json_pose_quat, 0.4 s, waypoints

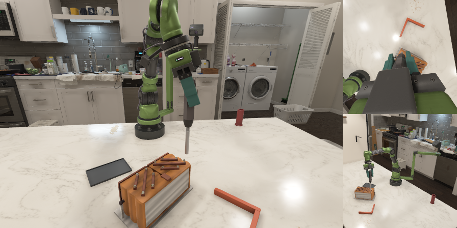R 413 -230 311, 28 20 -94, 57 -82 0, 33. Camera 634 -599 417, -59 74 -33, 78 62 0
{"arm": {"position": [0.413, -0.230, 0.311], "rotation": [0.053, -0.940, -0.293, -0.164], "gripper": 0.033}}

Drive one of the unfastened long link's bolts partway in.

{"arm": {"position": [0.413, -0.230, 0.305], "rotation": [0.053, -0.941, -0.292, -0.164], "gripper": 0.001}}
